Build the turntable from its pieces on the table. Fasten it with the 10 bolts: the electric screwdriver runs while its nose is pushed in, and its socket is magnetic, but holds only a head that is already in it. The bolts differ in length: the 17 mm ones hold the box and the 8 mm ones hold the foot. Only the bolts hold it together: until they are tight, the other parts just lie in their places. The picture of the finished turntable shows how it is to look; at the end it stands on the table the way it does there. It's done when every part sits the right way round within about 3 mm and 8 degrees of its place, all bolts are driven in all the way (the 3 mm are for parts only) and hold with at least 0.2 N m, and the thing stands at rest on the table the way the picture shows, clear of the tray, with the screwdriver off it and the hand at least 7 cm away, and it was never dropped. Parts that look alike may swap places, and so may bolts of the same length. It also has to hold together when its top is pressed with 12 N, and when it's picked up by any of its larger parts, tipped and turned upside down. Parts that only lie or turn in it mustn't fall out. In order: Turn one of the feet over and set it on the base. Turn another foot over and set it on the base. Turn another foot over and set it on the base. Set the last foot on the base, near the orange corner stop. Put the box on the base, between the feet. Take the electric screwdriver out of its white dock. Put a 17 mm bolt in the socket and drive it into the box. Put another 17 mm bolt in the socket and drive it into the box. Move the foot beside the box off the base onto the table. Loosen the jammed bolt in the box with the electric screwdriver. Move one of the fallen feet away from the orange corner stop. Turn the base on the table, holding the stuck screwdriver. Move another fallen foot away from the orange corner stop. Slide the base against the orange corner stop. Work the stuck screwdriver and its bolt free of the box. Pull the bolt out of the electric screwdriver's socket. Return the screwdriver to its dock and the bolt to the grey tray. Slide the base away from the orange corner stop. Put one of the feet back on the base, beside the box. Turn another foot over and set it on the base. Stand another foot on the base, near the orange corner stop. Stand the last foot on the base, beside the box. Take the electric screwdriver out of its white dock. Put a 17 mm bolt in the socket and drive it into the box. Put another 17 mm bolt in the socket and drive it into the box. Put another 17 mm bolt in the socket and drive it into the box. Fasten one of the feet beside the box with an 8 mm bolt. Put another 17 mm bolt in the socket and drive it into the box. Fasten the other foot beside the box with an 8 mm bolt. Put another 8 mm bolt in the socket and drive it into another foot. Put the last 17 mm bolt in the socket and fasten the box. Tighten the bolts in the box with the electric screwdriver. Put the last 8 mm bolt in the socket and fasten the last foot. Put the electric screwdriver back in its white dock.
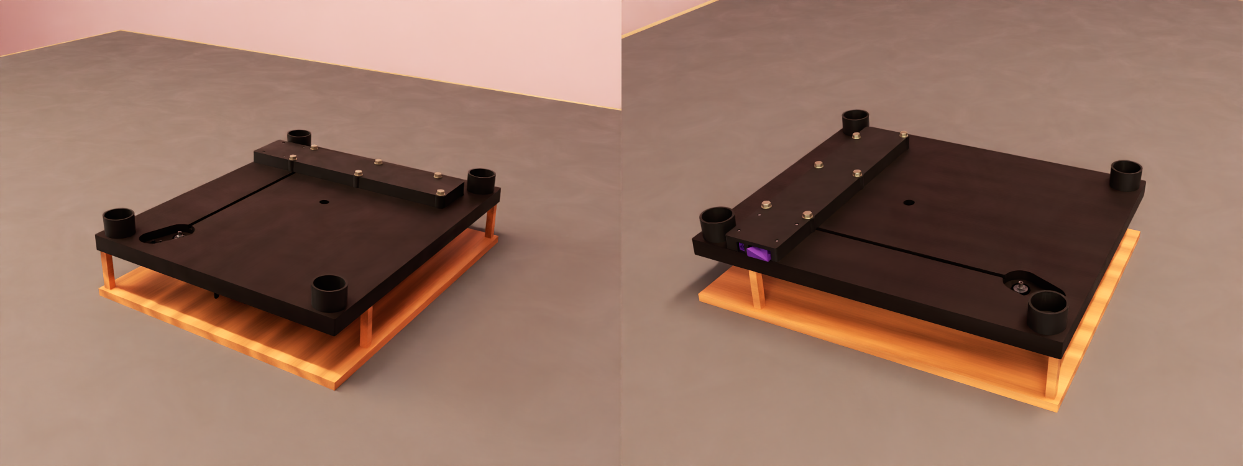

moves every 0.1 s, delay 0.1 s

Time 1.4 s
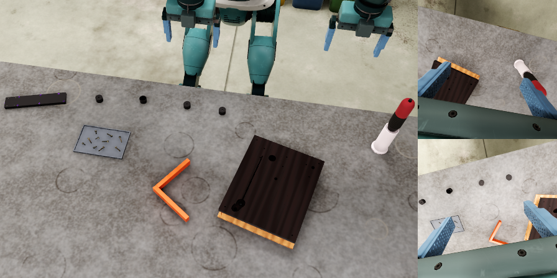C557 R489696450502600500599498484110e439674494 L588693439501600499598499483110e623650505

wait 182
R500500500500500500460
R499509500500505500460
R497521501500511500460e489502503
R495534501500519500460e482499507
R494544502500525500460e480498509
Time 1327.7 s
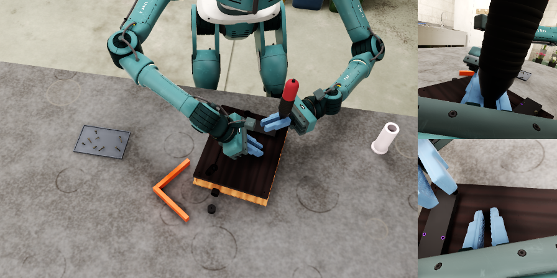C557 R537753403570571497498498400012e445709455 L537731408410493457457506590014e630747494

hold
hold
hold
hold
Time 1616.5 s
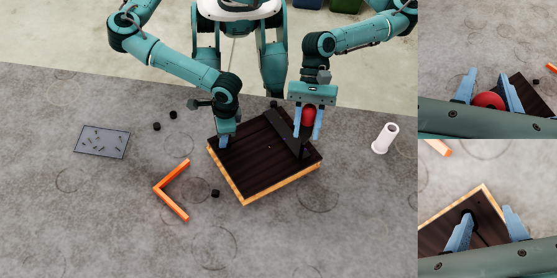C557 R511755413496600500485499599048e448690452 L560712385487564424403509524034e628690468

hold
hold
L500501500
hold
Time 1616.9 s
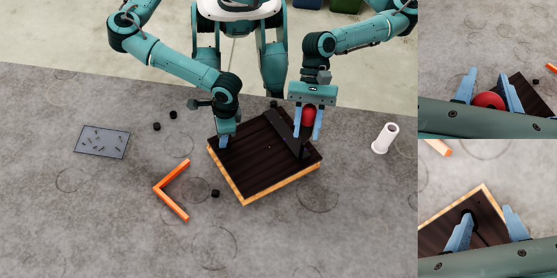C557 R511755413496600500485499599048e448690452 L560712385487564424403509524034e628690468

hold
hold
hold
hold
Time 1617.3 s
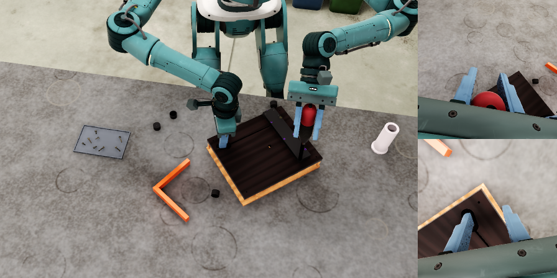C557 R511755413496600501485499599048e448690452 L560712385487564424403509524034e628690468

hold
hold
hold
hold
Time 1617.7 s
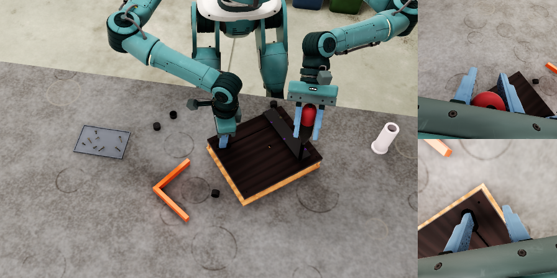C557 R511755413496600501485499599048e448690452 L560712385487564424403509524034e628690468

hold
L500502499
L500501500
hold
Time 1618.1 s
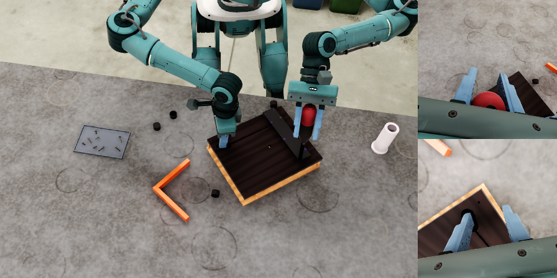C557 R511755413496600500485499599048e448690452 L560712385487564424403509524034e627690468

hold
hold
hold
hold
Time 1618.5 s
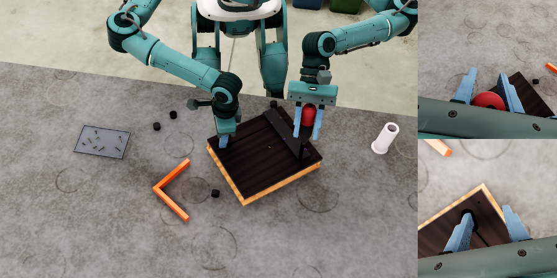C557 R511755413496600501485499599048e448690452 L560712385487564424403509524034e628690468

hold
hold
hold
hold
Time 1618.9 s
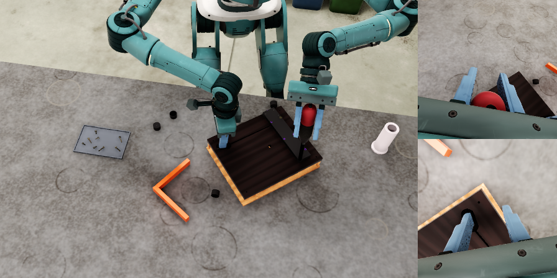C557 R511755413496600501485499599048e448690452 L560712385487564425403509524034e628690468

L500502499
R500502500 L500501499
R501495500501500500500
R501487499500500500500
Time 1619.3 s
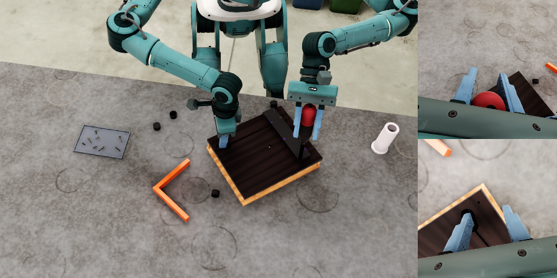C557 R511755413495600501485498599048e448690452 L560712385487564425403509524034e627690468

R500481498499499500486
R499484492499493501500
R498490483499485501500
R497496475499477502500
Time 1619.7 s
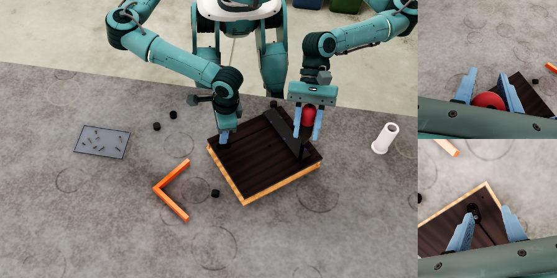C557 R511748411495600499477499597035e449687452 L560712385487564424403509524034e627690468

R496499470498472502500
R496500467497469503500
R496500468497468503500
R498500468497469503500
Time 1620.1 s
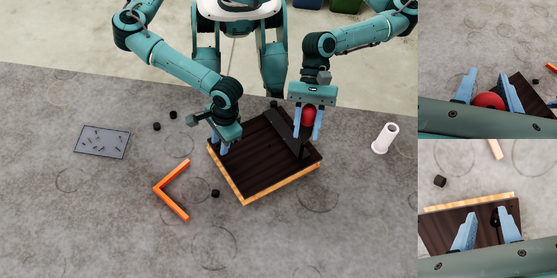C557 R510747400493600495444500583034e453687451 L559712385487564425403509524034e627690468

R498500467497469502500
R498500467498469502500
R497501467497469503500
R497507470497472503500
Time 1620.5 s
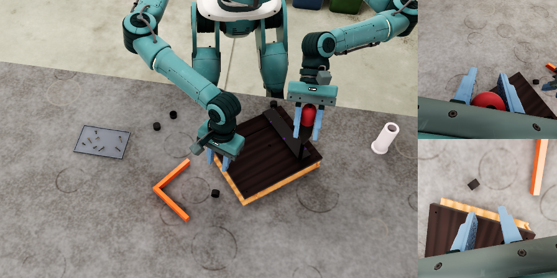C557 R509747384494599488410500543034e462688448 L559712385487564425403509524034e627690468

R498515475498476502500
R500520485498484501500
R500521494
R500516498
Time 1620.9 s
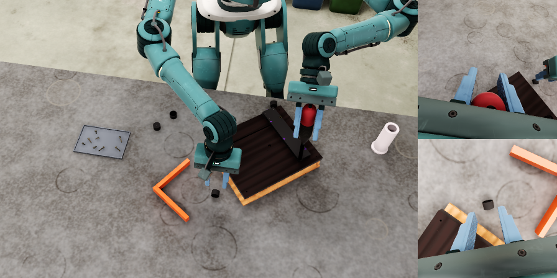C557 R508754376496598483401498514034e467693448 L560712385487564425403509524034e627690468

R500508499500500500500
hold
hold
hold
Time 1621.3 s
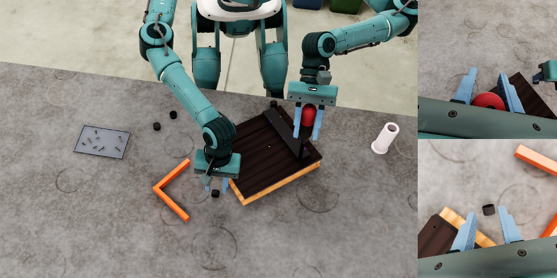C557 R508757375496598483401498513034e468694448 L560712385487564424403509524034e627690468

hold
hold
hold
hold
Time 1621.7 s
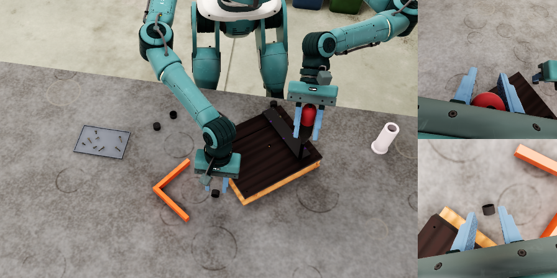C557 R508757375496598483401498514034e468694448 L559712385487564425403509524034e627690468

hold
hold
R500507500500501500500
R499514500500503501500
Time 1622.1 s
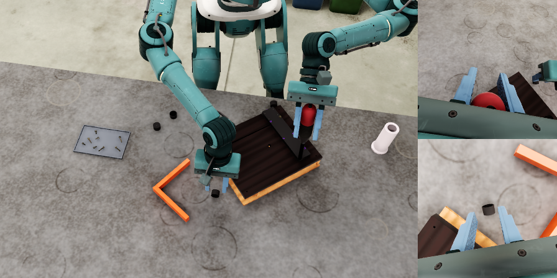C557 R508757375496598483401498514034e468695448 L560712385487564424403509524034e627690468

R499516500 L501502500
R500513500 L501501500
R500511500
R501510500
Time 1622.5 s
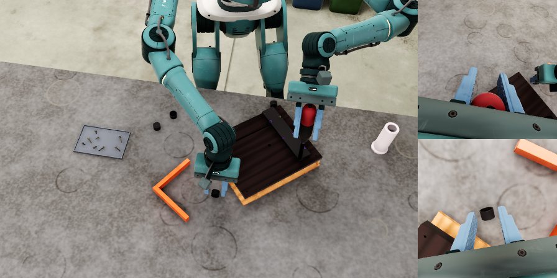C557 R507763375495598483401497516034e469697448 L560712385487564424403509524034e627690468

R501506500
hold
hold
R500500500500500500475
